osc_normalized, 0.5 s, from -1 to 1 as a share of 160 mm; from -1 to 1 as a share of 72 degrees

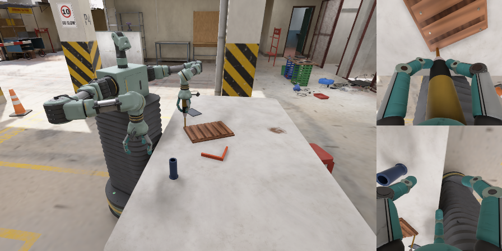R 410 -340 169, -1 0 -100, -100 7 1, 96, tips 0 -56 147, 48 28 147, -49 28 147. L 365 183 157, 4 -4 -100, 80 -60 6, 30, tips 0 22 145, 19 -10 145, -20 -14 146. Base. Camera 981 -919 702, -42 78 -47, 88 47 0

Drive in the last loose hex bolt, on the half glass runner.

[0.000, 0.000, 0.000, 0.000, 0.000, 0.000, -0.35, 0.000, 0.000, 0.000, 0.000, 0.000, 0.000, 0.000, 0.000, 0.000, -0.004, -0.004, -0.009, 0.000, 0.000, 0.000, 0.79, 0.000, 0.000, 0.000, 0.000, 0.000, 0.000, 0.000, 0.000, 0.000, 0.000, 0.000, 0.000]
